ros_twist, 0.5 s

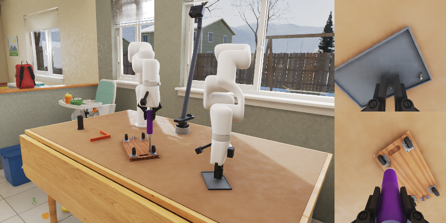R 448 108 220, 2 0 -100, 42 -91 1, 31. L 440 510 34, 0 0 -100, -97 -24 0, 12. Camera 1305 929 500, -76 -62 -21, -64 77 2

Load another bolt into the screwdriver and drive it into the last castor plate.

right_twist: {linear: {x: 0.001, y: -0.002, z: -0.003}, angular: {x: 0.00, y: 0.00, z: 0.00}}
right_gripper: {position: 0.000}
left_twist: {linear: {x: 0.000, y: -0.001, z: -0.011}, angular: {x: 0.00, y: 0.00, z: 0.01}}
left_gripper: {position: 0.012}
